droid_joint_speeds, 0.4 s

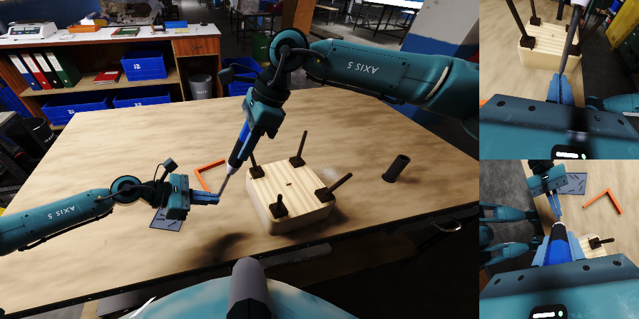R joints 97 24 -88 91 -69 78 -34, 450 9 291, -11 36 -93, 98 18 -4, 31. L joints 39 57 -65 109 -68 29 -61, 428 84 131, 23 -87 -43, -97 -26 0, 2. Torso joints 403. Base. Head 2 43. Camera 112 3 576, 73 3 -68, 4 -100 0

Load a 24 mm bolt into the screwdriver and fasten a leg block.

[0.00, 0.00, 0.00, 0.00, 0.00, 0.00, 0.00, 1.00, 0.03, -0.01, -0.01, 0.00, -0.02, 0.00, 0.04, 0.97, 0.000, 0.000, 0.000, 0.000, 0.00, 0.00]
